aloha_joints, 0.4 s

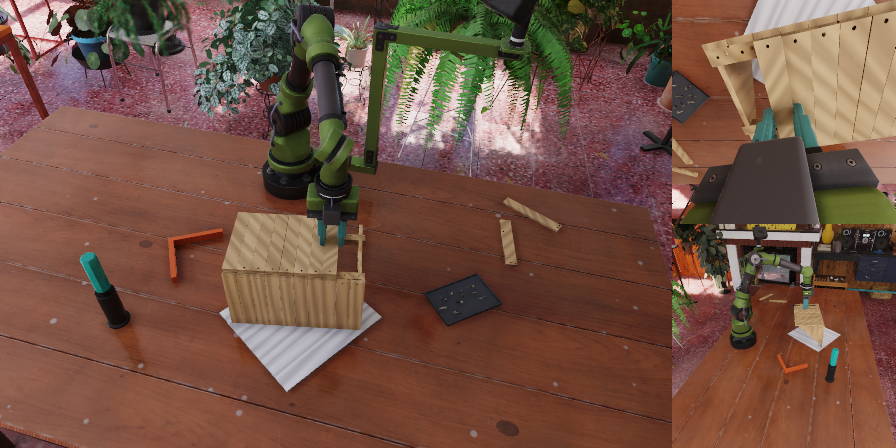R joints -52 21 -27 94 -13 80 -12, 366 212 187, 0 0 -100, 20 -98 0, 26. Camera 1028 377 887, -70 -17 -70, -25 97 2
[-0.902, 0.362, -0.472, 1.640, -0.234, 1.399, -0.213, 0.28]

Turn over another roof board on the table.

[-0.903, 0.355, -0.472, 1.624, -0.249, 1.427, -0.218, 0.40]
